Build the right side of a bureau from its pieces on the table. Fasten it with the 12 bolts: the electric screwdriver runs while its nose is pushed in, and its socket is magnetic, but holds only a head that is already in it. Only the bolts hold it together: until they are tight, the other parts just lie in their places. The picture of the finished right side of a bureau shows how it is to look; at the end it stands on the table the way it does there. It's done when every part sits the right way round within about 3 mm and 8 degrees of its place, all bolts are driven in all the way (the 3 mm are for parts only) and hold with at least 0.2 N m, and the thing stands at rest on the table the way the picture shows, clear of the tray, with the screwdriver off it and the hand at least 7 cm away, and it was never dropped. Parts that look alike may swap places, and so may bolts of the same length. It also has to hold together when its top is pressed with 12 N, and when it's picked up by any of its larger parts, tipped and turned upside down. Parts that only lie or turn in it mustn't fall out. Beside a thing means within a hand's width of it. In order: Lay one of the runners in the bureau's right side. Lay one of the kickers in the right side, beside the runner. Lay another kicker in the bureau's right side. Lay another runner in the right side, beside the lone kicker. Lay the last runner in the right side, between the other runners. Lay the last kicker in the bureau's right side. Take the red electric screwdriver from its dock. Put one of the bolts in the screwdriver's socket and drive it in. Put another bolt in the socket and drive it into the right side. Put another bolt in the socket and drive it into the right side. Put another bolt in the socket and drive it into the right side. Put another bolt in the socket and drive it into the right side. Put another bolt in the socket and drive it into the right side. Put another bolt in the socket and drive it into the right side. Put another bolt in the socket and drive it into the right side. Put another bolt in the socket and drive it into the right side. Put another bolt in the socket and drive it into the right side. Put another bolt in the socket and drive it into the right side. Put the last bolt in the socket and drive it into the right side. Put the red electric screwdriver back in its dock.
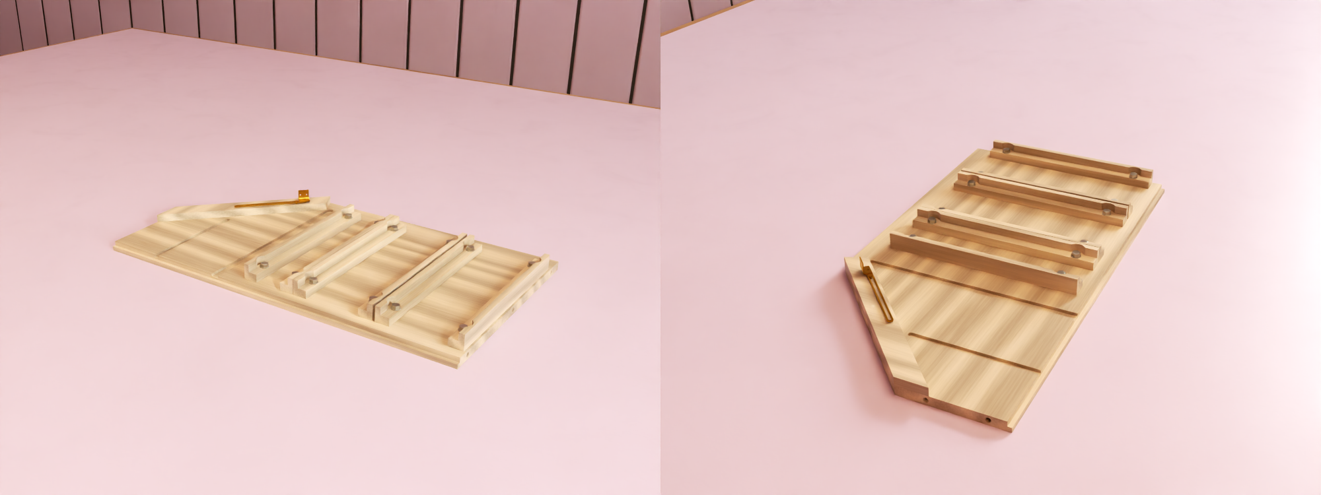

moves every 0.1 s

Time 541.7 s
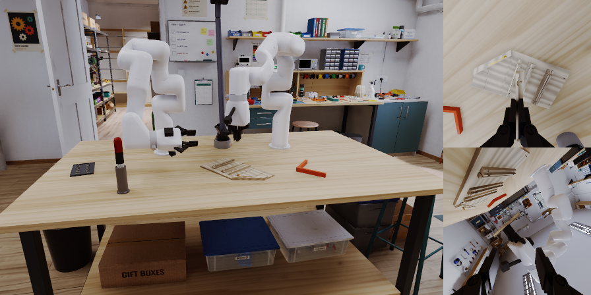C517 R466580545597503524481451585056e421487582 L514580546500600499415500552003e576482625

R460501496466502492500 L491508513500536500500
R461503498466501492500 L491508513500536500500
R462504499467501493500 L492508513500535500500
R462502498466502494500 L492508513500535500500
R462501499466502494500 L493508512500534500500
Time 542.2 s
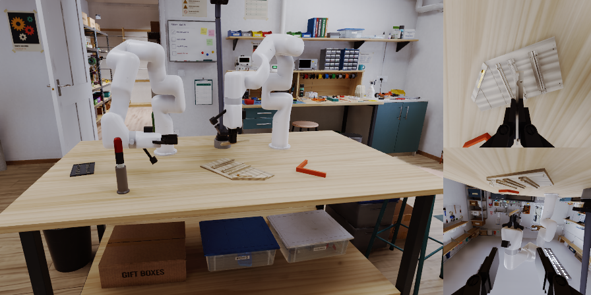C517 R446581544598504518482513597056e414489580 L510584553500600499465500594003e575482626

R461501498466501494500 L492508512500535500500
R459501497466501494500 L491509513500536499500
R461502498466501494500 L492508512500535499500
R460502499465502495500 L491508513500536500500e502501496
R462501499466502495500 L492507512500535500500
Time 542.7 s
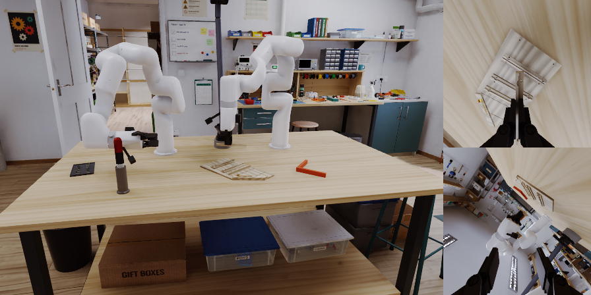C517 R424581544599504512489570570056e404493577 L506588559500600499530501596003e575482626

R462501499466501496500 L492507511500534500500
R461501498466501496500 L491508512500535500500
R459502497465502496500 L492509512500535500500
R459503498465502496500 L492509512500536500500
R463502497466501497500 L492509512500535500500
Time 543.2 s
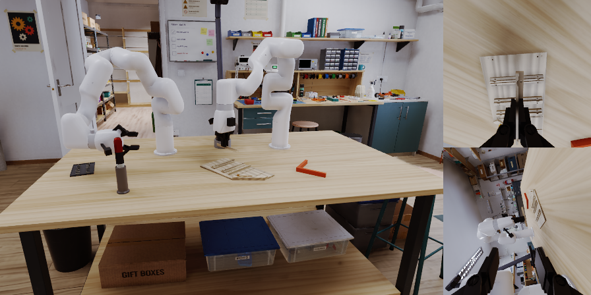C517 R403582543600504506496599514056e393499576 L501592565500600499582501558003e575482624

R463501496465502498500e479514497 L492509513500536500500
R467501492466502498500 L492508513500535500500
R473502484465502498500 L492508512500535499500
R481502475466502498500 L492508512500534500500
R486501467465502498500 L492508513501536500500
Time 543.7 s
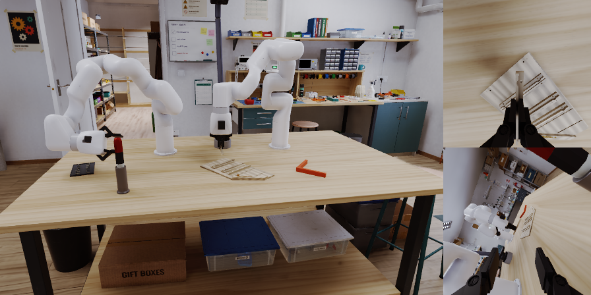C517 R389583535600503501498588453056e383506575 L497597572500600500600500497003e575483621

R488500463465503499500 L492508513500536500500
R489500462465503500500 L492508512500535500500
R489501461465503500500 L492509512500535500500
R488501462466503500500 L492509510500532500500
R488501462466503500500 L493512510500528500500
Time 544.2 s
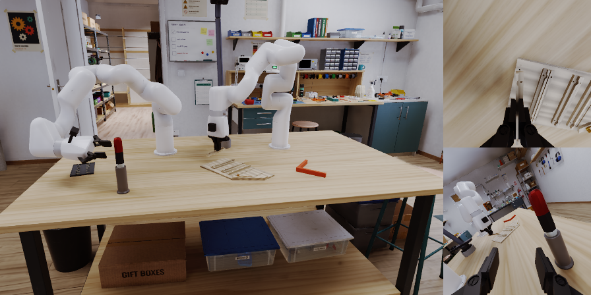C517 R382583515600501495495541409056e376515573 L493602578500600500579500439003e576485615

R489501463467503501500 L495516507500520500500
R494502467471503501500 L498518504500512500500
R502505474477503501500 L499516502
R509507483486502500500 L500510501
R512507491493501500500 L500504501500500500500
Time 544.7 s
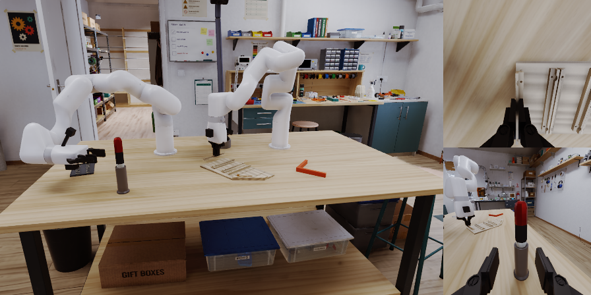C517 R382585501600500491491501400056e372524570 L492609580500600500569500427003e574489608

R511505497498501500500
R505503500
L500500499
hold
hold
hold
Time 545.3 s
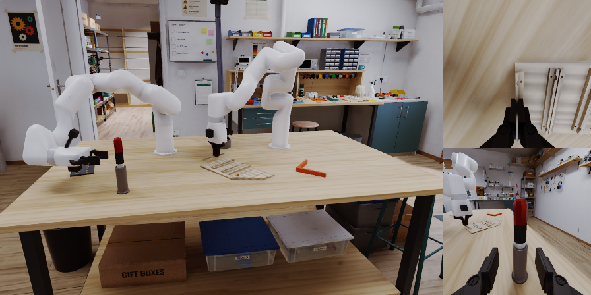C517 R384587501600500490490500400056e373523570 L492609580500600500569500427003e574489608

R500500500
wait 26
L500502500
L500504500
L501506500
L500507500500500501500
L500508500
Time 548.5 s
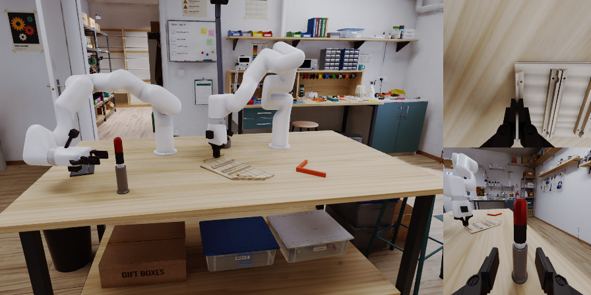C517 R384587501600500490490500400056e373523570 L492611579500600500569500427003e574490607

L500506500
L500504500
L501503500
hold
L500501500500500500514
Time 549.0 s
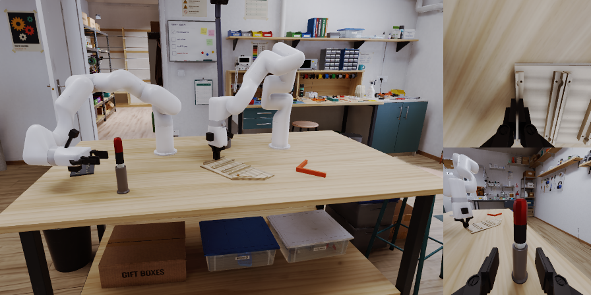C517 R384587501600500490490500400056e373523570 L492613580499600500569501427003e573491605

L500501500500500500505
hold
hold
hold
hold
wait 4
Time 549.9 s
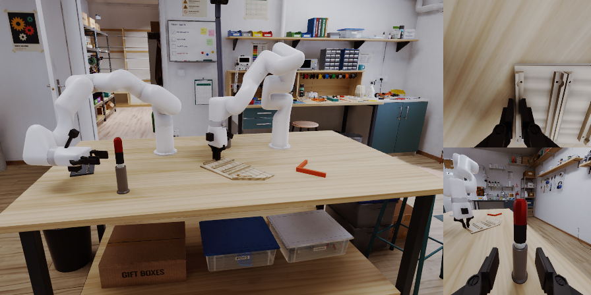C517 R384587501600500490490500400056e373523570 L492614580499600500569501427011e573491605

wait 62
R502500500500501500500
R505500500500503501500e507490500
R509500500500508502500
R514499499500513502500
R518500500500516501500
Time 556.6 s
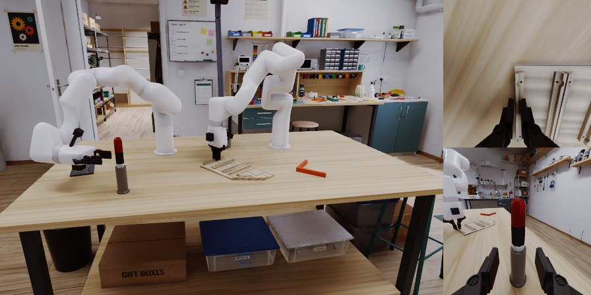C517 R388587501598502479479500402056e377515572 L492614580499600500569501427011e573491605

R522499499500517500500
R523500498500515499500
R523500496500511499500
R523500493500507499500
R520500492
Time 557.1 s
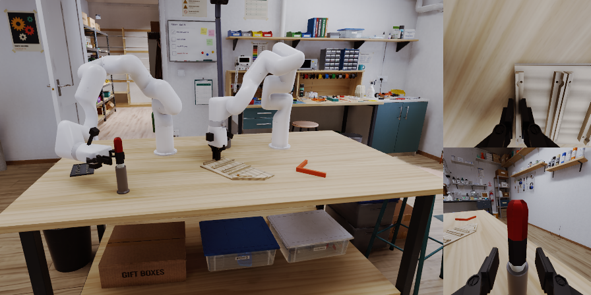C517 R400586499591500458458500409056e384504576 L492614580499600500569501427011e573491605

R515501494500501500500
R510500496
R504499498
hold
hold
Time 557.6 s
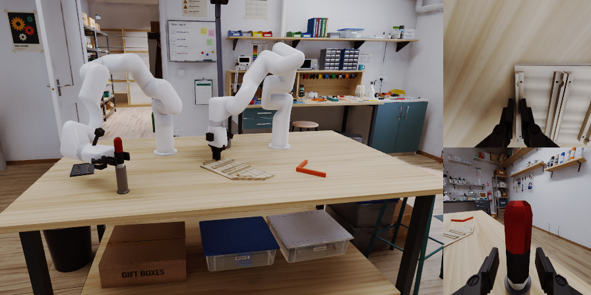C517 R404586497590500457457500410056e386503576 L492614580499600500569501427011e573491605

R500500500500500500460
R500500500500500500460
R500500500500500500460
hold
R500500500500500500460
R500500500500500500461
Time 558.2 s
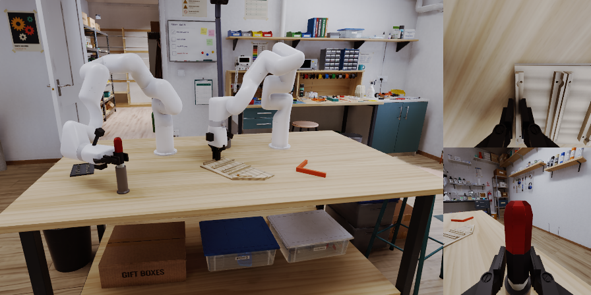C517 R404586497590500457457500410030e386503576 L492614580499600500569501427011e573491605

hold
hold
hold
hold
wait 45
R501499500 L500499500
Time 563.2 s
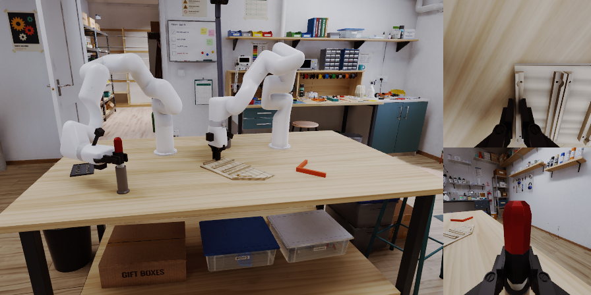C517 R404586496590500457457500410028e386503576 L492614580499600500569501427011e573491605

R501496500 L500497500
R501490500 L500493500
R500482500 L500489500
R499472500 L501484499
R500465501 L501481500
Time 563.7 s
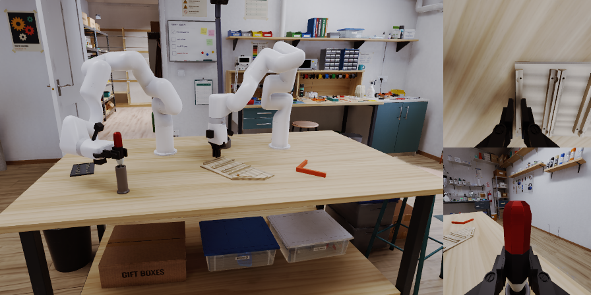C517 R404580497590500457457501410028e388499579 L492609580499600500569501427011e575489608

R500460501 L501482500
R499458500 L499486500
R499458499 L499491500
R500460499 L500496500
R500466500
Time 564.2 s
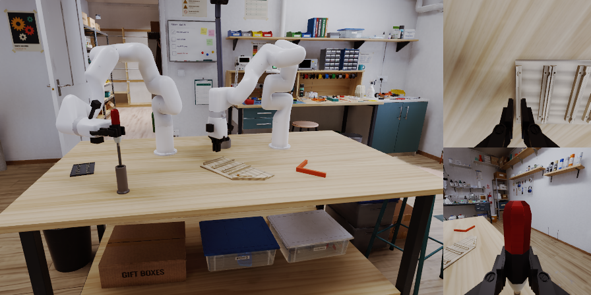C517 R404558497590500457457500410028e396490588 L492603580499600500569501427011e576486613

R500476500
R500486500
hold
hold
hold
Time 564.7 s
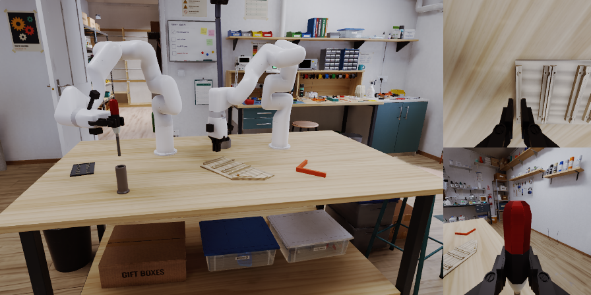C517 R404552497590500457457500410028e398488591 L492603580499600500569501427011e576487613

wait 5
R500499500
hold
R501499501501500501500
R505499505505500503500
R510497511510501507500
R516495517517502512500
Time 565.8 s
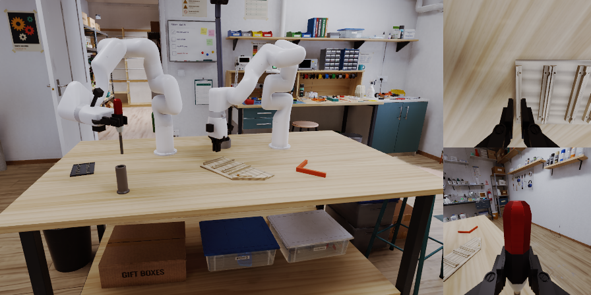C517 R407551500590511457456507410028e402485594 L492603580499600500569501427011e576487613

R520493523523503516500
R524493527526504518500
R524493528526506519500
R525492529526508520500
R525491529525509520500
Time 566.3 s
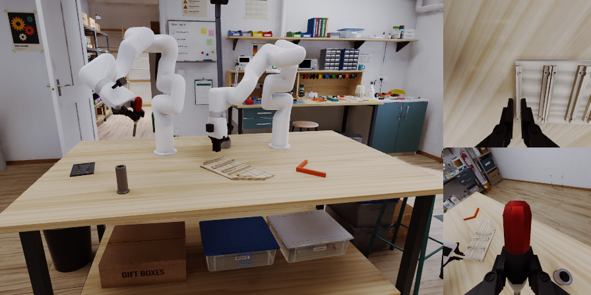C517 R420548514574557464441530425028e424479620 L492603580499600500569501427011e576487613

R524492529524511521500
R524493530524512522500
R522492529522513522500e536515532
R522491530521514522500
R524492530520515523500
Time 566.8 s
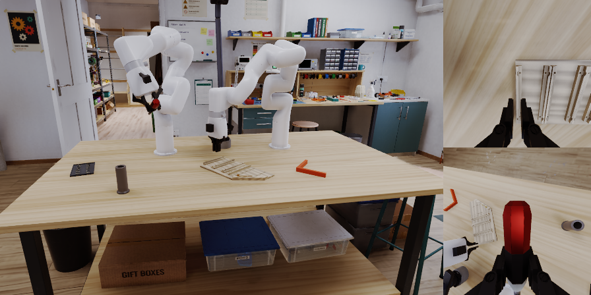C517 R432544530537591481414526456028e443486641 L492603580499600500569501427011e576487613

R523493529518516523500
R523492527516516522500
R518492524513514520500
R513494518510510515500e515508501
R508496511506506509500
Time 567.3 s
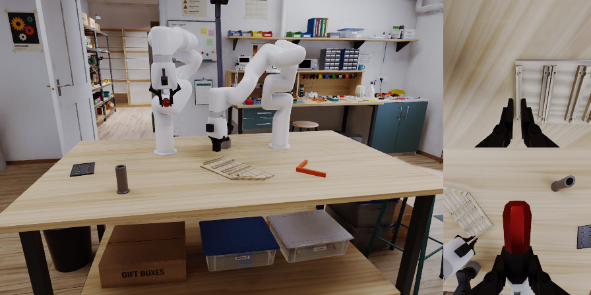C517 R441541542501600498401501483028e455494647 L492603580499600500569501427011e576487613

hold
hold
hold
hold
hold
Re490495502
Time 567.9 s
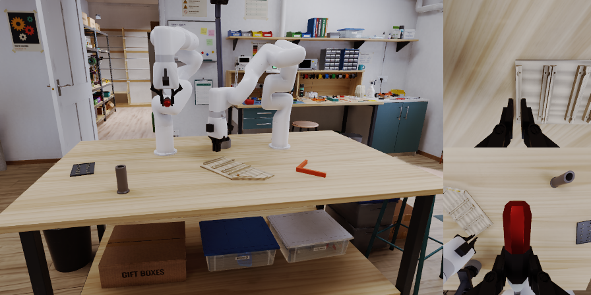C517 R442541542500600500401500484028e456494646 L492603580499600500569501427011e576487613

Re474489504
Re463485505
R500499500e460486503
Re461488501
Re463490499
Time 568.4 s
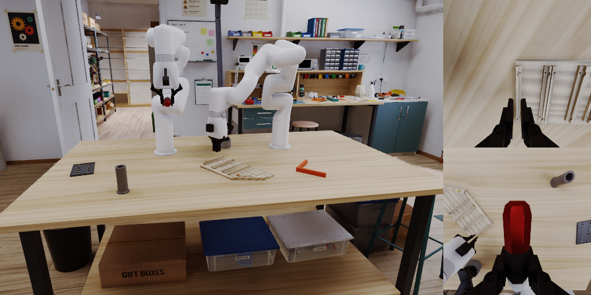C517 R442541542500600500401500484028e438488648 L492603580499600500569501427011e576487613

Re464492498
Re470494497
hold
hold
hold
R500499500
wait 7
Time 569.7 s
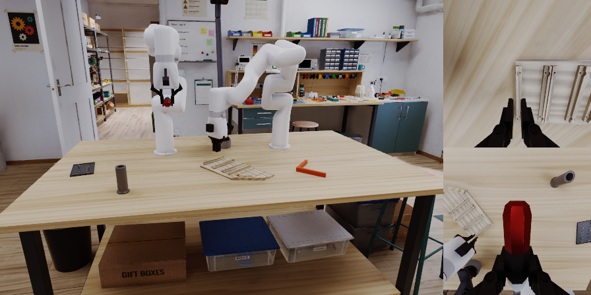C517 R442541542500600500401500483028e427485648 L492603580499600500569501427011e576487613

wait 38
L501499499
L505497496500497500500
L510493492500493500500
L520487486500487500500
L529481481501482500500
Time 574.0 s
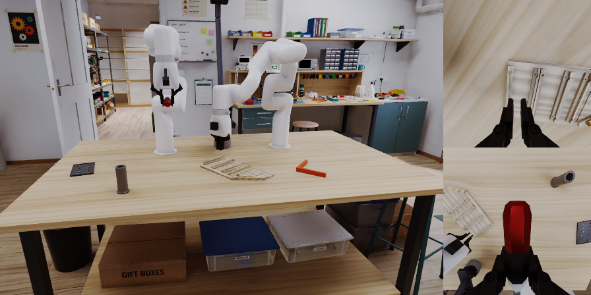C517 R442541542500600500401500483028e427485648 L498598575499600500578501437011e578484617

L536477475501478500500
L538476474501477500500
L539475473501476499500
L538474472501476499500
L538472471500476499500
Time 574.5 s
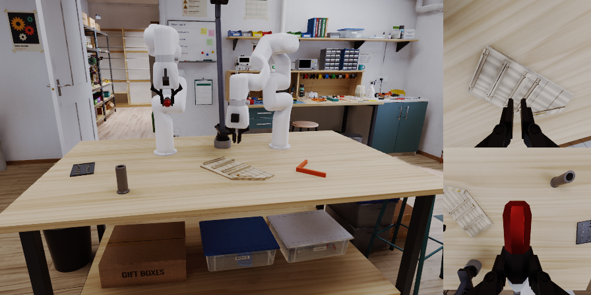C517 R442541542500600500401500484028e427485648 L518585561499600501597501475011e573480640

L539473472500476499500
L538472472500475500500
L538474475501476500500
L538474482500476499500
L539476492500476499500
